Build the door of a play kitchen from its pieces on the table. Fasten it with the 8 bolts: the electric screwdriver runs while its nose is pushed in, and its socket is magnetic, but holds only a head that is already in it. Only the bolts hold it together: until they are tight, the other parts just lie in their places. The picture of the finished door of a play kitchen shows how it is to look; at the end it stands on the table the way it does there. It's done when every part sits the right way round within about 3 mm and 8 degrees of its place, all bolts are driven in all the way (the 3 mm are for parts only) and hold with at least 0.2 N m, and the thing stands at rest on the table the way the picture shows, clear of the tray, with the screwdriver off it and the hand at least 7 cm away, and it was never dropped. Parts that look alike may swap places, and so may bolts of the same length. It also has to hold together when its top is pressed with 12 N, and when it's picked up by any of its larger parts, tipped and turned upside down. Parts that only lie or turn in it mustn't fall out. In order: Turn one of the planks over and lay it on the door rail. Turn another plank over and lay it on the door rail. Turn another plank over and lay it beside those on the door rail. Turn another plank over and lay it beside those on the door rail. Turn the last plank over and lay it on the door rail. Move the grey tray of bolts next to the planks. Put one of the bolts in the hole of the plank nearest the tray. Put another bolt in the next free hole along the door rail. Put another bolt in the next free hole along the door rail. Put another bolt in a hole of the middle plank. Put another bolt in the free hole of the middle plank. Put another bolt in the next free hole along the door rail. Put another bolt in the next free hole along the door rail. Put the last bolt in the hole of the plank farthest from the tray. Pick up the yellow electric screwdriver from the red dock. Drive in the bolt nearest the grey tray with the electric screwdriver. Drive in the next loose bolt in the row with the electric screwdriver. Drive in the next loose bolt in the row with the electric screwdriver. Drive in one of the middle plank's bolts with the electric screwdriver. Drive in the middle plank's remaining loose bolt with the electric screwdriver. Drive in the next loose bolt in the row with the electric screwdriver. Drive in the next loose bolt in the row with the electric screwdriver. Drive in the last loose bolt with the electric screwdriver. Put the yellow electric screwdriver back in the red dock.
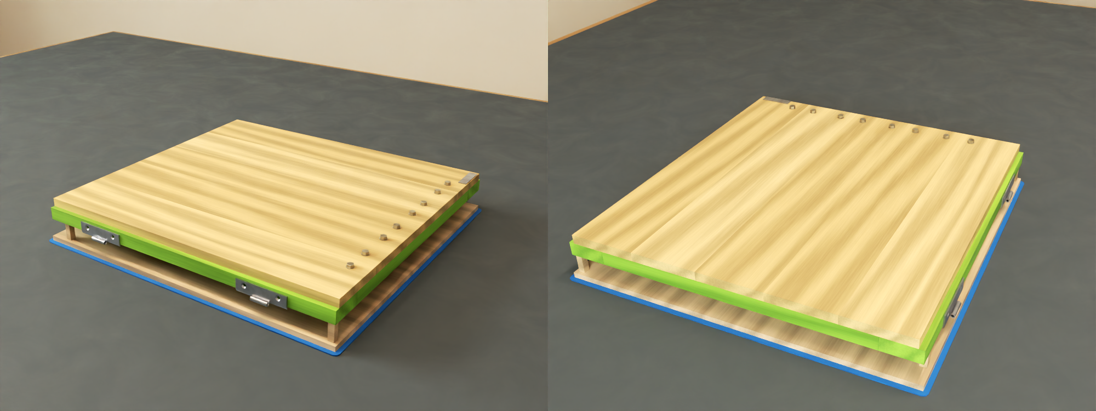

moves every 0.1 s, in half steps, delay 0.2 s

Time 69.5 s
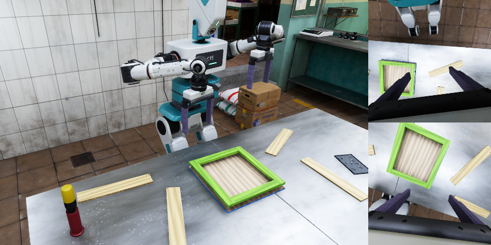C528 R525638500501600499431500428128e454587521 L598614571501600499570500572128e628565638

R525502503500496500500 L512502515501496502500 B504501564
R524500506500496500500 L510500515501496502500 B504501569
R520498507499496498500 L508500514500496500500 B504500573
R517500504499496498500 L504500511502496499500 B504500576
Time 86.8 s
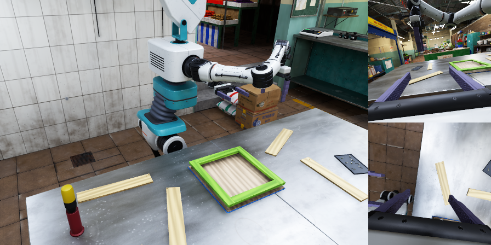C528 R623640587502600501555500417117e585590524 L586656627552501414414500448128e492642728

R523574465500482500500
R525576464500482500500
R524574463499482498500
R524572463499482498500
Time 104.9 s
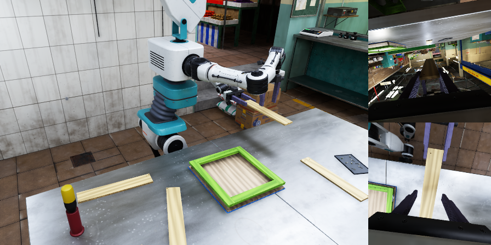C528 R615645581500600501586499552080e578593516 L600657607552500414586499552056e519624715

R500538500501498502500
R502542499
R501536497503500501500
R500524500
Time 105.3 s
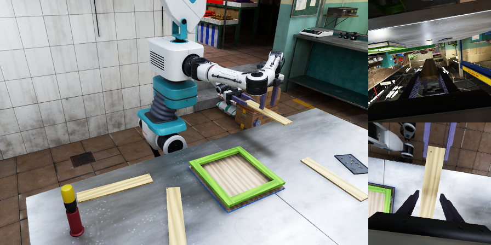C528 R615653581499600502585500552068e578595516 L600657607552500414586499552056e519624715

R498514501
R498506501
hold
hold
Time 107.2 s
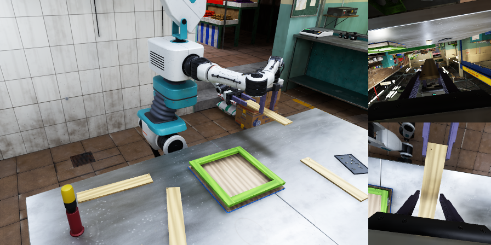C528 R615656581499600503585500552056e577595515 L600657607552500415585499552056e519624715

R500500500500500500490
R500500500500500500490
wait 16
L500500500499500498520
hold
hold
hold
hold
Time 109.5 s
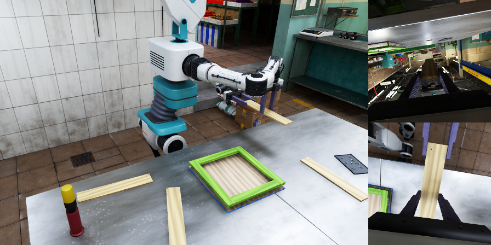C528 R615656581499600503585499552056e577595515 L600657607552499415585499552069e519624715

hold
L499500503
L492500512
L483500528
L472500548
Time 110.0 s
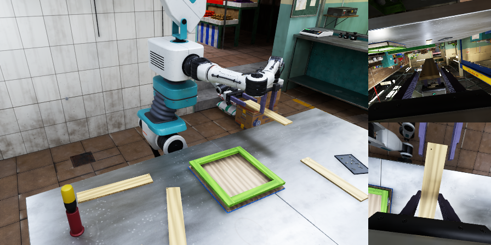C528 R615657581499600503585500552056e577595515 L599657607552499414586499552076e519624716

L463500564
R499500496 L457500571
R496502489 L460500567498502501500
R490504474 L470502550e476474531
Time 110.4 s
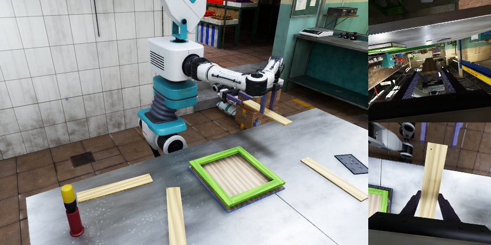C528 R615657581499600503585500552056e577595515 L593657619552499415585499552076e511621726

R486508454 L481502529
R480516433500502500500 L492500512
R473520420
R471518417
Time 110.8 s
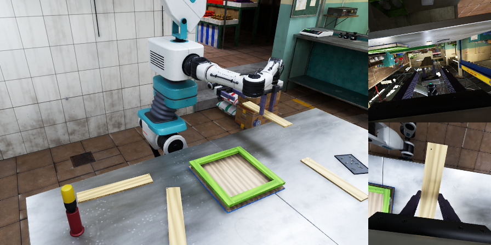C528 R613658576499600503585499552056e573595511 L587657628552499414586500552076e507618731

R470516417498502501500
R470516419e425508463
R471518421
R472518419500502500500
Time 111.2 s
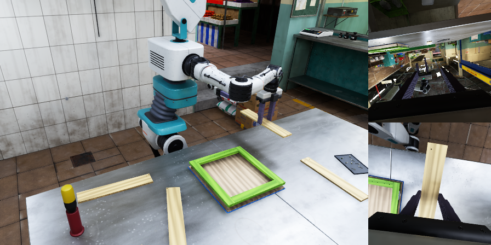C528 R606662556499600502586499551056e553596498 L587657628551499414586500551076e507618731

R472516419
R473518420498502501500e429502483
R471520421498502501500 Le502496499
R470518419e432502490
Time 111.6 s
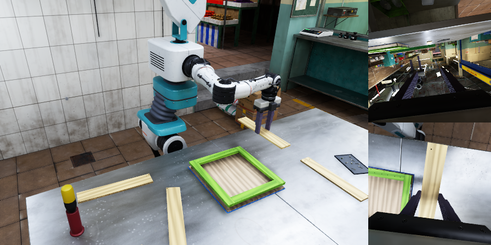C528 R600666538499600503587499550056e536596493 L587657628551499414586500551076e507619731

R470516417497502499500
R470516417
R470516419498502501500
R471520427500502500500e453504501
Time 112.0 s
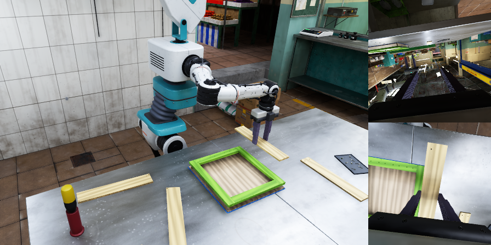C528 R593670520500600502587499549056e521596492 L587657628551499414586500551076e507618731

R478526440
R486534460
R493540477498502501500
R497532488
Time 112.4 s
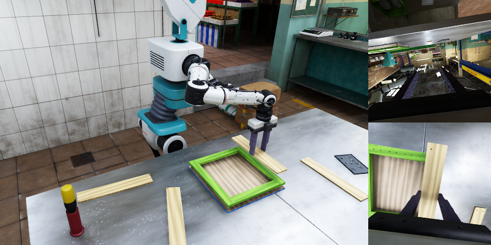C528 R588675507500600502588499548056e514596493 L587657628552499414586500552076e507618731

R499520496
hold
hold
hold
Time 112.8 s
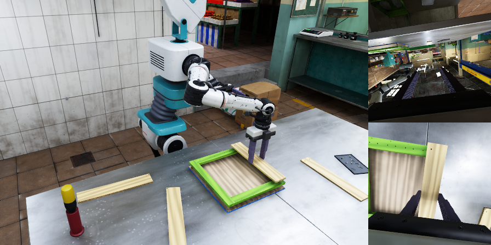C528 R587682503499600501588500548056e515597493 L587657628551499414586500551076e507618731

R500500500
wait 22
R500504500
R500510500500498500500
R500512500
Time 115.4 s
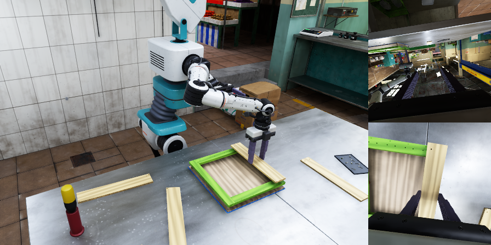C528 R587682503500600501588500548056e515597493 L587657628551499414586500551076e507618731

R500514500e502510499
R500512500
R501508502
R501506502
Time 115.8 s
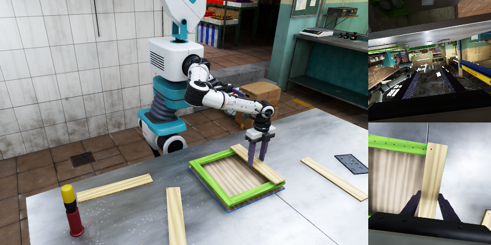C528 R587685503499600501588500548056e515597492 L587657628551499414586500551076e507618731

R500506500
R500504500
R502504499 L500500500
hold
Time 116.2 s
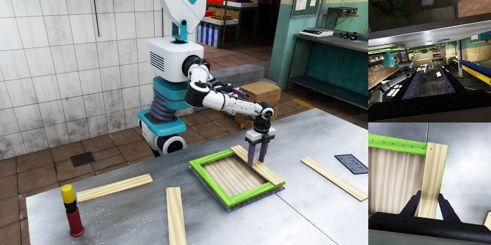C528 R587686503499600501588500548056e516598492 L587657628551499414586500551076e507618731

R501504502 L500500500
hold
R498504501
hold
R497504499
hold
R499504496
hold
R501504497
hold
R500504500
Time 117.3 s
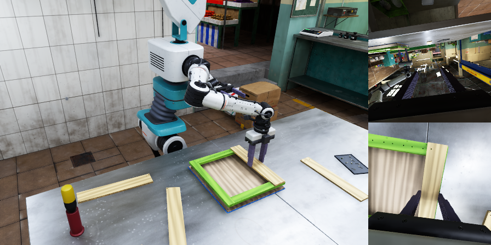C528 R587686503499600501588500548056e515598492 L587657628551499414586500551076e507618731

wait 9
R500504500500498500515
R500504500500498500509
hold
hold
hold
R500500500
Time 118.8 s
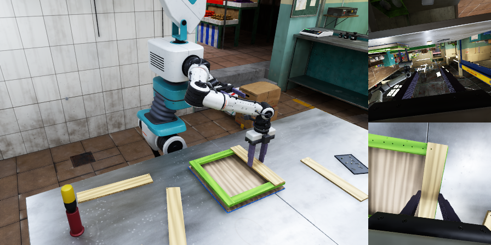C528 R587686503499600501587500549065e516598492 L587657628551499414586500551076e507618731

hold
R500494500
R498486501
R498476501
R499468498
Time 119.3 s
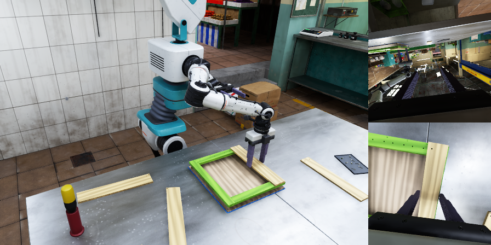C528 R587686503499600501587500549065e515597492 L587657628551499414586500551076e507618731

R501470497
R500478500
hold
R500496500
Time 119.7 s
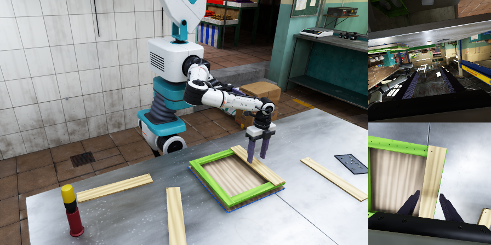C528 R587679503499600501587500549065e514596493 L587657628551499414586500551076e507618731

hold
hold
hold
hold
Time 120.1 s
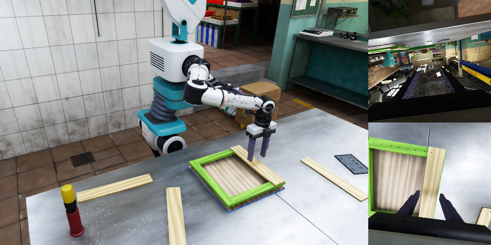C528 R587678503499600501587500549065e514596493 L587657628551499414586500551076e507618731

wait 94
B495500500
B486500500
B475500499
R497500497 B465500499
R497500497502502499500 L499500496 B456500498
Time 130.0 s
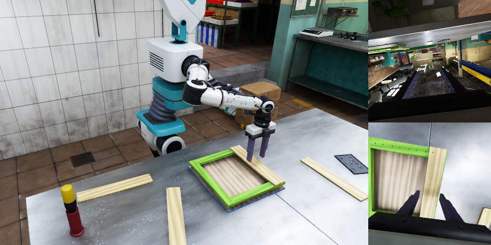C528 R583678501499600501587500549065e509596490 L584657626551499414586500551076e502618728

B448500498
L499498498 B442500498
B438500498
B435500498
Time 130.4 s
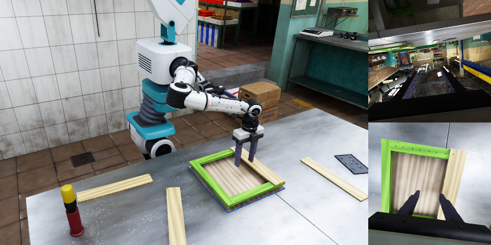C528 R568678492499600502588500548065e495596482 L569657617551499414586500551076e490618720

B433500498
B433500498
B435500498
B439500498
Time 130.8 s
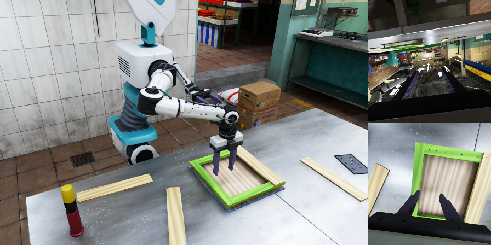C528 R539678474499600502588500547065e463596463 L541657599550499414586500550076e460618702

B444500498
B450500499
R501500502 L501502502 B457500499
B466500499
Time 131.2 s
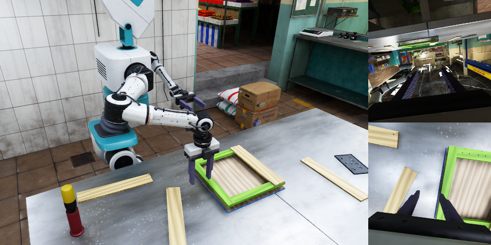C528 R516678460499600502588500547065e441596450 L519657585550499413587500550076e438618689

B475500499
B485500499
R503500501 L501500502
R503502503
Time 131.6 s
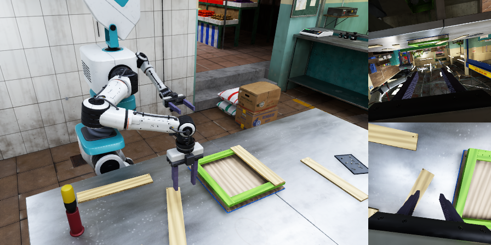C528 R504678454500600502589499546065e431596445 L507657579550499413587500550076e430618684

hold
R500500500 L500500500
hold
hold
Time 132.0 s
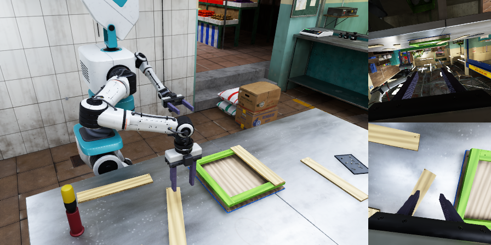C528 R504679453499600502589500546065e431596444 L507657578550499413587500550076e429618683

hold
hold
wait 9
R499498496500502500500
R499494492500504500519
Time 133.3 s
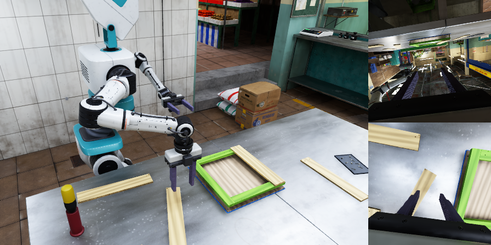C528 R504678453499600502589500546065e430596444 L506657578550499413587500550076e428618683

R493496477500510500500
R488502458500520500500
R485512439500528500500
R483520429498534501500
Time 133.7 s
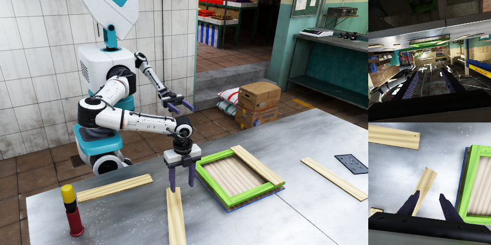C528 R502678448499600502592500539065e429596444 L506657578550499413587500550076e429618683

R484526433498532501500
R485528441500528500500e494514500
R489524457499520498500
R494518479497510499500
